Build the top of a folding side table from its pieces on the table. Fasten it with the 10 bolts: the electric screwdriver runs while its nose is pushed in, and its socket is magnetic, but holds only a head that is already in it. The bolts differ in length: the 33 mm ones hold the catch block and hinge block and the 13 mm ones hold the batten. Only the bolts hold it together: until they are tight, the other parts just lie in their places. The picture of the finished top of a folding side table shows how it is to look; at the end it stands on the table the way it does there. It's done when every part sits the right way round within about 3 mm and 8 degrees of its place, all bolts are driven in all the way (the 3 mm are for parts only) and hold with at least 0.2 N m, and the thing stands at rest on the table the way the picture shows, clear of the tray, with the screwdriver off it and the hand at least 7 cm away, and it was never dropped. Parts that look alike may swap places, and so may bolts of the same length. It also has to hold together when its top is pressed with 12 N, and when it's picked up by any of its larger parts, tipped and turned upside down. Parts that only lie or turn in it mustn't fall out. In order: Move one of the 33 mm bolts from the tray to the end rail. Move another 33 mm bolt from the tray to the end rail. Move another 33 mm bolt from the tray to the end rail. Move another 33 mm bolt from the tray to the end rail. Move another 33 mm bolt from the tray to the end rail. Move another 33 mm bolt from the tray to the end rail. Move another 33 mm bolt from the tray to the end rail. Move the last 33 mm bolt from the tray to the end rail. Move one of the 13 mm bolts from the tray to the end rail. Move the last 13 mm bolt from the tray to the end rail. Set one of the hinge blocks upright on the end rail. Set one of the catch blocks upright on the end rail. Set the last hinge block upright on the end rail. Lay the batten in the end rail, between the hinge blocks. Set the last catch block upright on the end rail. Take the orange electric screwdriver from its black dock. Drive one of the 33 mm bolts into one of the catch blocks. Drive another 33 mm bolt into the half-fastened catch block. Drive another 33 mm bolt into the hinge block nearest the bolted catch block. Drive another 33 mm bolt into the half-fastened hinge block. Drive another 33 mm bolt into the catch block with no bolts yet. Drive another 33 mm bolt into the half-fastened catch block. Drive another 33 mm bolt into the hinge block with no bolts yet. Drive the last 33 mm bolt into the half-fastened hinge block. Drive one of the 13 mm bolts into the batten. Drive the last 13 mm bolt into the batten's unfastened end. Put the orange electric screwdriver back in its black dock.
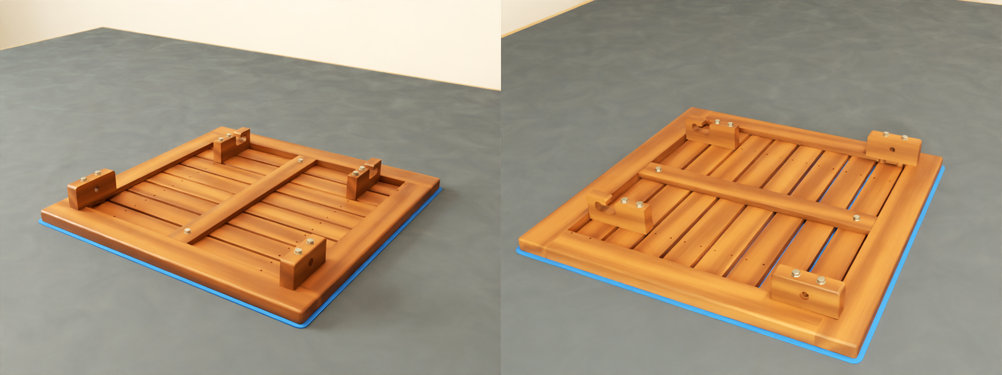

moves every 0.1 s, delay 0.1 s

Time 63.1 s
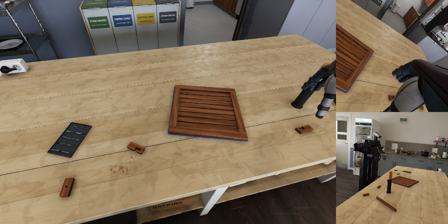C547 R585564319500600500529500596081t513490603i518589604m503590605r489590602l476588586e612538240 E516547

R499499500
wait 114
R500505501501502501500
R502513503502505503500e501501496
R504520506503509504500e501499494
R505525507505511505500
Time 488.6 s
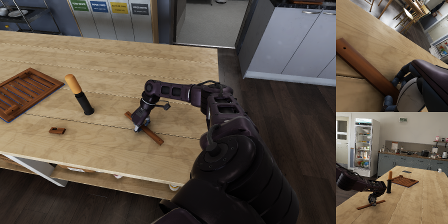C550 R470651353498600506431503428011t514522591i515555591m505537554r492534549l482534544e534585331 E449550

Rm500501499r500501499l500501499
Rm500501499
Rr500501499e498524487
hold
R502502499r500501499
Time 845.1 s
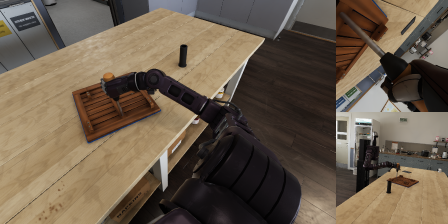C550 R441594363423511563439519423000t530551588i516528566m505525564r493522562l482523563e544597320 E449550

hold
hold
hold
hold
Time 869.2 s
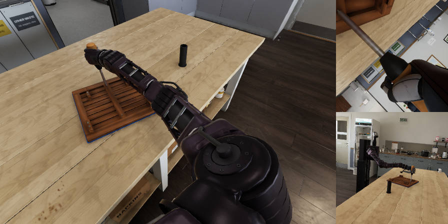C550 R422592412482511598404518480000t530551587i516528566m505525565r493521562l482523563e500585329 E449550

hold
R499505499
R499506499
hold
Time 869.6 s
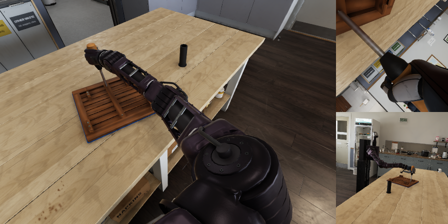C550 R422593412482511598404518480000t530551587i516528566m505525564r493521562l482523563e500585329 E449550

hold
hold
R500506498
hold
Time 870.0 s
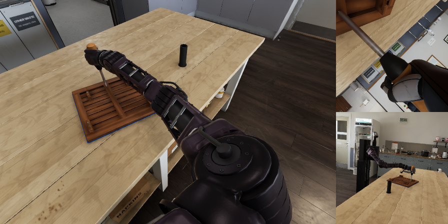C550 R422593412482511598404519480000t530551587i516528566m505525564r493521562l482523563e499585329 E449550

hold
hold
hold
R500506499r498514482
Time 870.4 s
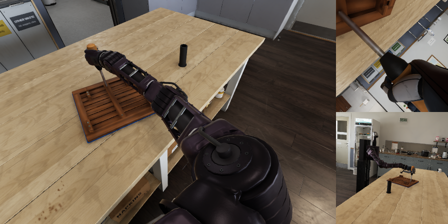C550 R422593412482511598404518480000t530551587i516528566m505525564r493521562l482523563e500585329 E449550

hold
hold
hold
hold
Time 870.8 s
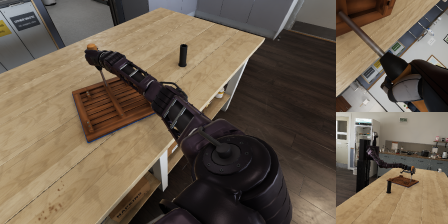C550 R422593412482511598404518480000t530551587i516528566m505525564r493522562l482523563e500585329 E449550

R499506498
hold
R500506499r499513481
R500506499
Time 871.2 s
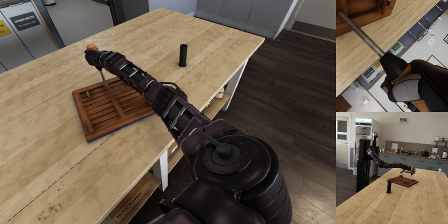C550 R422593412482511598404518480000t530551587i516528566m505525564r493522562l482523563e499586329 E449550

hold
Ri501508476
Rm499513482
R499506498
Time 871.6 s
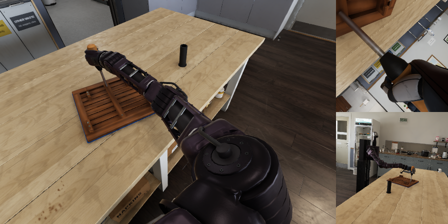C550 R422593412482511598404518480000t530551587i516528566m505525564r493522562l482523563e499585329 E449550

hold
R500506499
R500506499
hold
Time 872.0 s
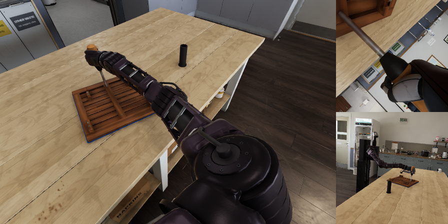C550 R422594412482511598404518480000t530551587i516528566m504525564r493522562l482523563e499586329 E449550

hold
R500507499m500513482
Rl498511474
R499506499
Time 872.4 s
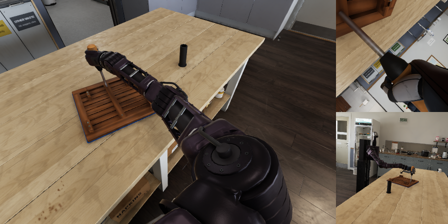C550 R422594412482511598404518480000t530551587i516528566m504525564r493522562l482523563e500585329 E449550

Rl499511474
R499507499
hold
hold
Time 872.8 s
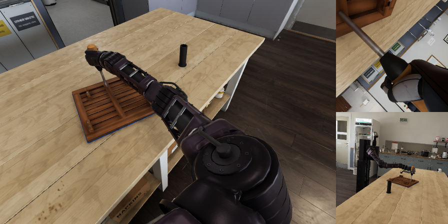C550 R422594413482511598404518480000t530551587i516528566m504525564r493522562l482523563e499585329 E449550

Rm501513483
Ri500508476
hold
Re512482512
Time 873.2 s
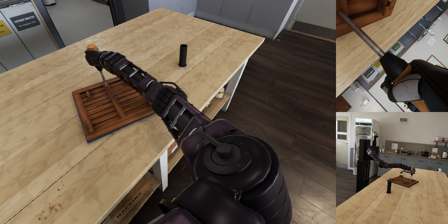C550 R422594413482511598404518480000t530551587i516528566m505525565r493522562l482523563e499585329 E449550

Rl500512473
R501507499l499512473
Rm500513482
Rl499512473
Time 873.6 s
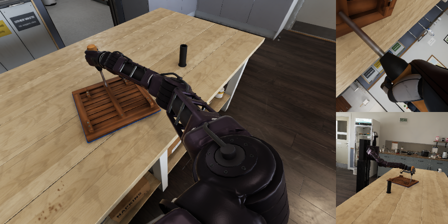C550 R421594413482511598404518480000t530551587i516528566m505525565r493522562l482523563e502580333 E449550

hold
hold
Rm499513482
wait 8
Rm500513483
Rr498513481
hold
hold
Rl498511474
hold
Rl499511474
Rm501513482
Rr499513481
hold
hold
hold
hold
hold
Rm500513482
hold
Rl499512473
hold
Rm499513483l500512473
Rl499512473
